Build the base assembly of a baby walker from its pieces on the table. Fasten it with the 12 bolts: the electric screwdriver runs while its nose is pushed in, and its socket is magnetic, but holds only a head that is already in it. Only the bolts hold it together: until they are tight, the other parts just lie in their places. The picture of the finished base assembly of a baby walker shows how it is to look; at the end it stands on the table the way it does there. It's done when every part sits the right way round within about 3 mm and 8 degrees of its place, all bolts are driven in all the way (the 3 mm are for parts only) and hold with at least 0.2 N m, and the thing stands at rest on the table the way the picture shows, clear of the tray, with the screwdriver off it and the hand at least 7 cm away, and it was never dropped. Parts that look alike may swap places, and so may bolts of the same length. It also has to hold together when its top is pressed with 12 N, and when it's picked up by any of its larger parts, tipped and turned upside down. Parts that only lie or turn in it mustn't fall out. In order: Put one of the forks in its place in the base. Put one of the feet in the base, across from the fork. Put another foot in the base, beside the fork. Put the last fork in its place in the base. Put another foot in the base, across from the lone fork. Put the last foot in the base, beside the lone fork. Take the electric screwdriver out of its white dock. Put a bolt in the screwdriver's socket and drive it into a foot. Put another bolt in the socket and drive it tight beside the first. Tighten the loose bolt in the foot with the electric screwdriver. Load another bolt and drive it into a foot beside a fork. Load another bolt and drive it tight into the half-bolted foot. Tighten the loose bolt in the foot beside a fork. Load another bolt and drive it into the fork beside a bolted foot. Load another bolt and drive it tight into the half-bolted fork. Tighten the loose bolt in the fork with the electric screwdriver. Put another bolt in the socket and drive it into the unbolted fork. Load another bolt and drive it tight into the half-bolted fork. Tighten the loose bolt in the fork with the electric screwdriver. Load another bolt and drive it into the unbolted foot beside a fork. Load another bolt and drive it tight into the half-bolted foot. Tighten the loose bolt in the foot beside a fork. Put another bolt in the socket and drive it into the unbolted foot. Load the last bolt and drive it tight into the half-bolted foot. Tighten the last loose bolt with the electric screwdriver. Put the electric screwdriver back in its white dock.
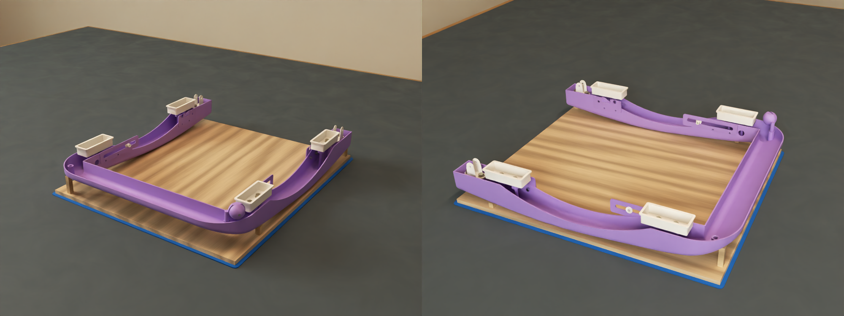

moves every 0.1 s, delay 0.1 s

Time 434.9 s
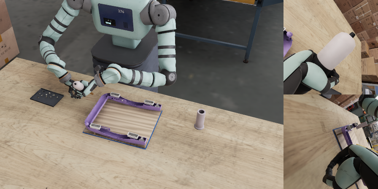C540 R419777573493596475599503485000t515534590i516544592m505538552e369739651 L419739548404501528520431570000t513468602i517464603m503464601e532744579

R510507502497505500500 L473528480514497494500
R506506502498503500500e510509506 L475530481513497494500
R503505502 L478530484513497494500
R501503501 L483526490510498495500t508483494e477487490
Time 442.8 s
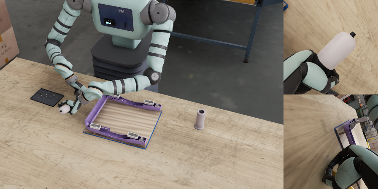C540 R423781573491595471597502476000t516533590i516544591m505538552e375744655 L403765545403506524505409542000t513468602i517463603m503464601e514741576

Rt499497501i499503501
Rt499495501i499505501
hold
Rt499495502i499505502
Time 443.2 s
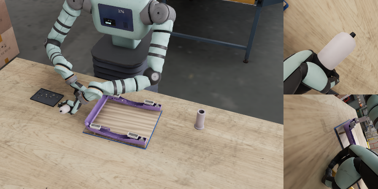C540 R423782573491595471597502476000t516531589i516546590m505538552e375744655 L403766545403506523505409542000t513468602i517463603m503464601e514741576

Ri499504502
Rt500496502i499504502
Ri499504502
hold
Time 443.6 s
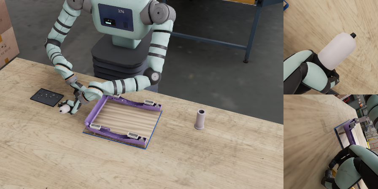C540 R423781573491595471597502476002t515529590i515548590m505538552e375744655 L403765545403506523505409542000t513468602i517463603m503464601e514741576

hold
Ri499503503
R500499500
R500497500
R500494502
R502491503t500500501
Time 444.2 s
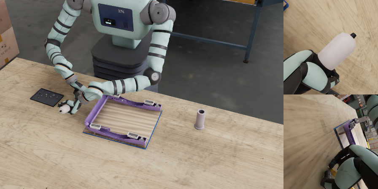C540 R423781573491595471597502476005t515527591i515549592m505538552e375744655 L403766545403506523505409542000t513468602i517463603m503464601e514741576

R505488503t501503499
R508486504t500503499i500499499m500499504
R512485504i500499498m500499505
R513485504t499501500m500500505
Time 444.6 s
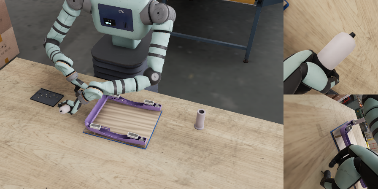C540 R425777575491595471597502476004t516528591i515552593m505538553e374743655 L403766545403505523505409541000t513468602i517463603m503464601e514741576

R510488503t499500500m500500505
R507492502m500500502
Rm500500502
Rm500500502
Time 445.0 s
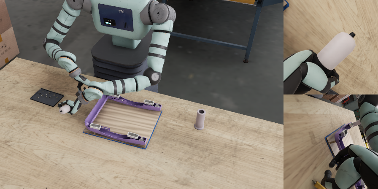C540 R429772575491595471597502476003t515529591i515551592m505537559e374743653 L403766545403505523505409541000t513468602i517463603m503464601e514741576

hold
hold
Rm500500501
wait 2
Rm500500501
hold
L500497499
L500496498
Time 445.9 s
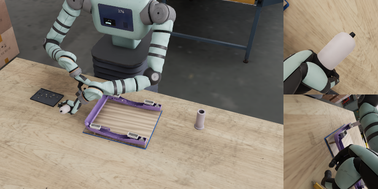C540 R429772576491595471597502476003t515529591i515551592m506537562e374743652 L403766545403505523505409541000t513468602i517463603m503464601e514741576

L499494497
L497493495
L494493496
L492494499
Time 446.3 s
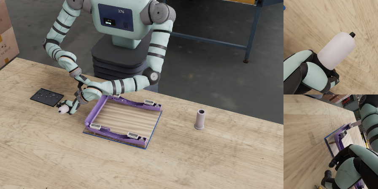C540 R429772576491595471597502476003t515529591i515551592m506537562e374743652 L402764543403505523505409541000t513468602i517463603m503464601e513740575

L493495500
L496495500
hold
hold
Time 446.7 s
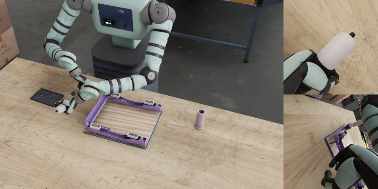C540 R429772576491595471597502476003t515529591i515551592m506537562e374743652 L399763543403505523505409541000t513468602i517463603m503464601e510739574

L501498501
hold
hold
hold
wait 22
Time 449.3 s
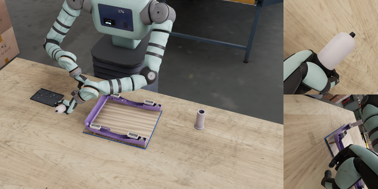C540 R429772576491595471597502476003t515529591i515551592m506537562e374743652 L399763543403505523505409541000t513468602i517463603m503464601e510739574

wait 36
R500498502
R498497503 L500497500
R494495504501501499500 L501494499499500500500
R487493505503502499500 L502491498498500500500
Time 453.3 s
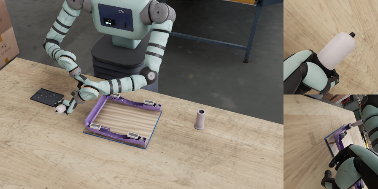C540 R429772576491595471597502476003t515529591i515551592m506537562e373742653 L399763543403505523505409541000t513468602i517463603m503464601e509738574

R479490507504503499500e487491506 L505486500497500500500
R473486508505504498500 L510478504494501502500e513500495
R471485508506505497500 L516471509491502503500
R473484506507505497500 L522466513488502504500
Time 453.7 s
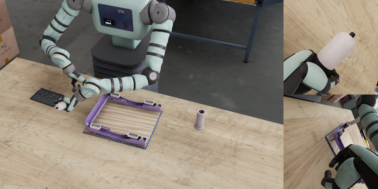C540 R420768579493597477596501472003t515529591i515551592m506537562e367738656 L401757543403505523506412546000t513468602i517463603m503464601e513738573

R480484501507505498500 L526464516486502505500
R491485495508506498500 L528465518485503506500
R501485490510507496500 L529469519485503506500
R510485486510508496500 L530473519484503506500
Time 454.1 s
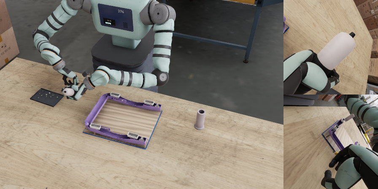C540 R411761579496599490593500463003t515529591i515551592m506537562e360730653 L413741550403503525515426565000t513468602i517463603m503464601e528743576

R515484483510508496500 L530477520484503506500
R518485483510507496500 L531479521484503507500
R520487483509507496500 L532479520483503507500
R523489484508506497500e513498471 L532479519483503506500
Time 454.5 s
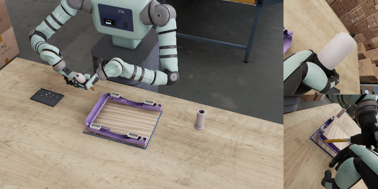C540 R417756573501600504589501454003t515529591i515551592m506537562e361727642 L424733557404500528522442579000t513468602i517463603m503464601e539745581

R527492484506505497500 L531482520484504506500
R532495482505505498500 L531486520484504507500
R535497482504504498500 L531491520483503507500
R536497483503503498500 L532497520483503506500e539491520
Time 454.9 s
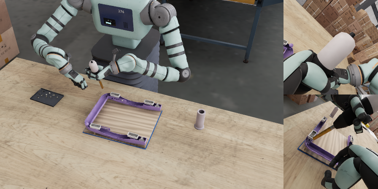C540 R430753564507598516584503446003t515529591i515551591m506537562e370725626 L440725567405499532531469590000t513468602i517463603m503464601e558744591

R536497484503503499500 L529501519485503506500
R535497485503503498500 L525505517487502505500
R532498486503503498500 L519507513490502504500
R528498488502502499500 L511507508493502502500
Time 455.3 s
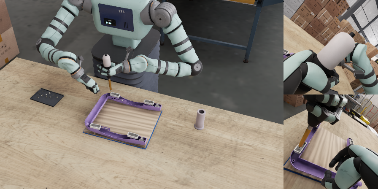C540 R444752558510597521582504443003t515529591i515551591m506537562e377725617 L451726574406498535535490593000t513468602i517463603m503464601e569742599

R521498490501502499500 L505506505496501501500
R513498494e514502493 L502504503
R507498498500501499500
R503498500
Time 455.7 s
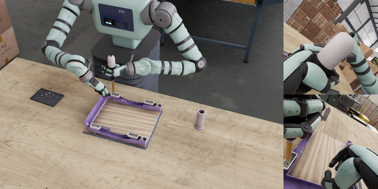C540 R455752553512596524580505441003t515529591i515551591m506537562e386724611 L455729576407498536537497593000t513469602i517463603m503464601e573740602

hold
hold
hold
hold
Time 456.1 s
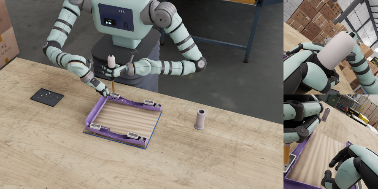C540 R455752552512596524580505440003t515529591i515551591m506537562e386724611 L455729576407498537537497593000t513469602i517463603m503464601e573740602

Lt507483493
hold
hold
hold
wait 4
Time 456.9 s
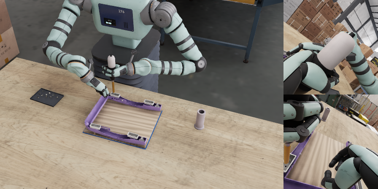C540 R455752552512596524580505440003t515529591i515551591m506537562e386724611 L455729576407498537537497593000t513468602i517464603m503464601e573740602

hold
hold
hold
hold
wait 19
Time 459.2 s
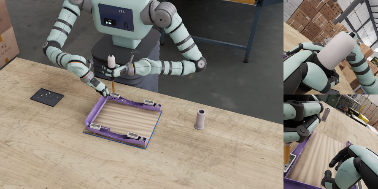C540 R455752552512596524580505440003t515529591i515551591m506537562e386724611 L455729576407498537537497593000t513468602i517464603m503464601e573740602

hold
hold
hold
hold
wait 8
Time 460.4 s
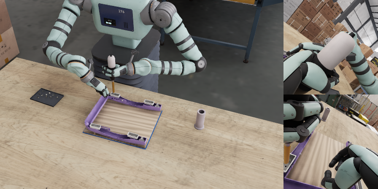C540 R455752552512596524580505440003t515529591i515551591m506537562e386724611 L455729576407498537537497593000t513468602i517464603m503464601e573740602

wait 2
L499499501
hold
L499499502
L499499502
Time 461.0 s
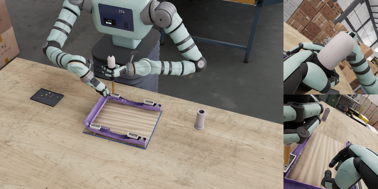C540 R455752552512596524580505440003t515529591i515551591m506537562e386724611 L454729576407498537537497593000t513468602i517464603m503464601e573740602

L499500501
L499502501
L499503501
L500503502
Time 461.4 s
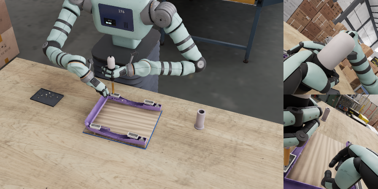C540 R455752552512596524580505440003t515529591i515551591m506537562e386724611 L454731576407498537537497593000t513468602i517464603m503464601e573740602

L500502502
hold
hold
hold
hold
hold
hold
hold
hold
hold
hold
hold
Lt508483493
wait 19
L500500502
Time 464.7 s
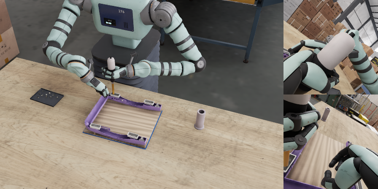C540 R455752552512596524580505440003t515529591i515551591m506537562e386724611 L454732576407498537537497593000t513468602i517464603m503464601e573741603

L500502502
L500502502
hold
hold
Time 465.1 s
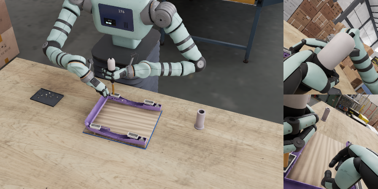C540 R455752552512596524580505440003t515529591i515551591m506537562e386724611 L454733576407498537537497593000t513468602i517464603m503464601e573741603

hold
hold
L500498500
hold
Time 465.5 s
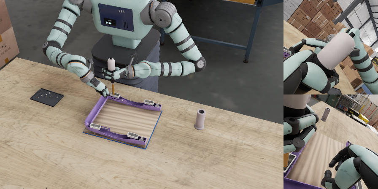C540 R455752552512596524580505440003t515529591i515551591m506537562e386724611 L454733576407498537537497593000t513468602i517464603m503464601e573741603

hold
hold
hold
hold
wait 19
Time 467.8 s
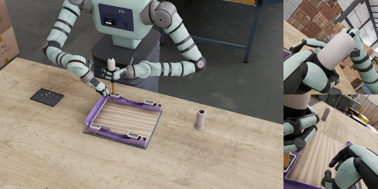C540 R455752552512596524580505440003t515529591i515551591m506537562e386724611 L454733576407498537537497593000t513468602i517464603m503464601e573741603

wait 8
L499499502
L497501504
L497501504
hold
L500500500
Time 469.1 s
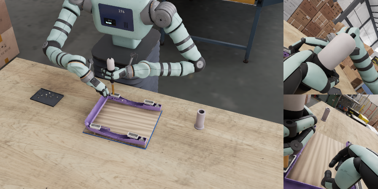C540 R455752553512596524580505440003t515529591i515551591m506537562e386724611 L453734577407498537537497593000t513468602i517464603m503464601e572741604

L501500499
L502499499
hold
L501499500
